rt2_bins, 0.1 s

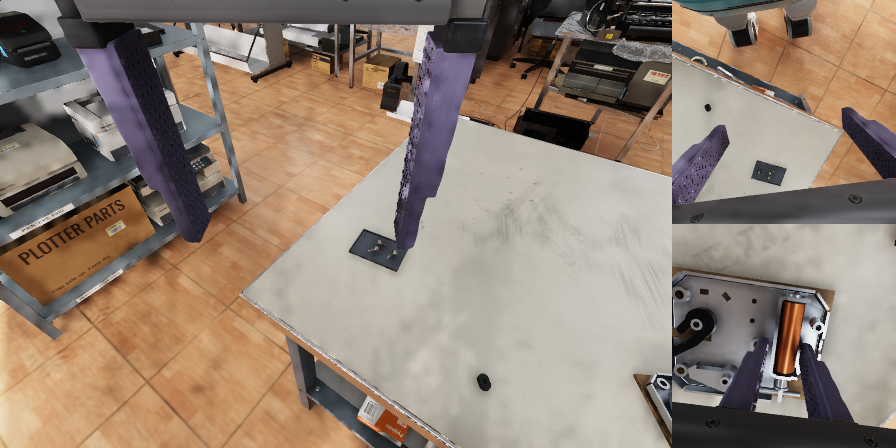R 242 -539 793, 0 -1 -100, -100 7 0, 35. L 304 35 1167, 0 0 -100, 0 100 0, 128. Base. Camera 152 3 1316, 71 3 -70, 4 -100 0

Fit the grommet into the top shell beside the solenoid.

0 128 128 135 128 128 128 184 128 128 128 128 128 128 0 128 128 128
